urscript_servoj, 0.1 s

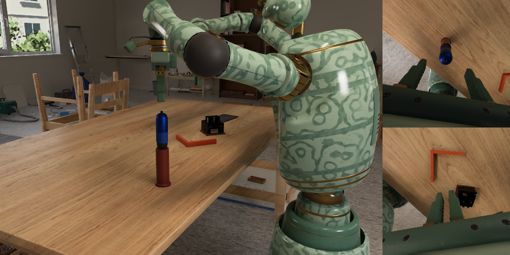R joints 141 23 -116 93 -86 96 -35, 524 -104 249, 0 0 -100, 91 -42 0, 11. L joints 140 72 -102 115 -119 133 26, 431 354 271, 1 0 -100, 50 -87 0, 74. Torso joints 207. Base. Camera -70 1199 427, 42 -87 -25, -90 -43 0
servoj([2.4571, 0.3944, -2.0193, 1.6177, -1.5000, 1.6792, -0.6087]) # right
rq_move(228) # right
servoj([2.4507, 1.2499, -1.7758, 2.0110, -2.0838, 2.3242, 0.4597]) # left
rq_move(83) # left
set_torso([0.207])
set_base([0.000, 0.000, 0.0000])

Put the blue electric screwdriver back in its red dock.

servoj([2.4722, 1.2402, -1.7754, 1.9955, -2.0881, 2.3560, 0.4364]) # left
